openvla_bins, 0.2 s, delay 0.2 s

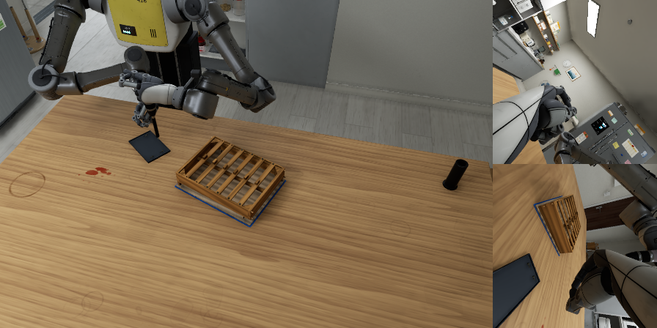R -372 -135 1389, -39 90 18, 76 42 -49, 0, tips 19 43 122, 19 59 123, 7 48 74, -11 44 68. L -330 -279 1183, -61 -68 41, 77 -39 51, 0, tips 25 -82 120, 25 -85 102, 5 -35 63, -13 -33 58. Base. Camera 1816, -1 -68 -73

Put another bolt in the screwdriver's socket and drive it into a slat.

127 127 135 155 128 102 0 128 128 128 128 128 128 128 128 129 128 128 128 152 152 121 128 125 125 0 128 128 128 128 128 128 128 128 128 128 128 128 128 128 128
